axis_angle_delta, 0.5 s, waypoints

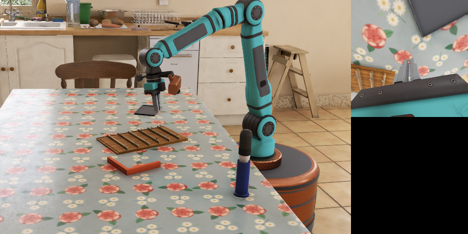R 683 -93 818, -7 14 -99, -92 -38 2, 6. Base. Camera 1953 1412 1395, -65 -70 -30, -74 67 3

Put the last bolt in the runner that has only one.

position: 7.5 19.3 1.2; rotation: -0.80 -0.18 -0.58 37.0
base: 0.0 0.0 0.0
